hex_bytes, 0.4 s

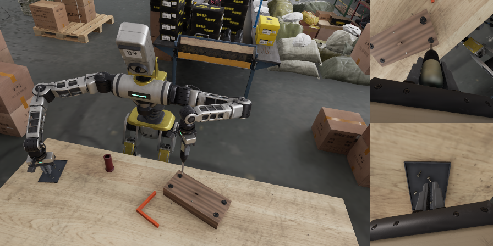R -636 1040 783, -1 100 7, -97 1 -26, 7. L 56 825 778, 0 100 0, -35 0 94, 36. Base. Camera 1077, 5 65 76, 100 -7 0

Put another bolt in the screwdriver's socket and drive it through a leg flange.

800800800800800800EC1830811883800800800C45800800800
